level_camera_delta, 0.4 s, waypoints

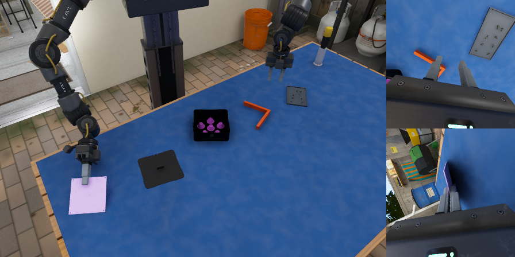R -397 828 585, 6 42 -91, -3 91 42, 2. L 359 741 1080, 0 100 0, 98 0 -19, 38. Base. Camera 873, -1 70 72, 100 2 0

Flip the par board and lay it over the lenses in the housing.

R505482504501500496498 L492497495498506502500 B500500500
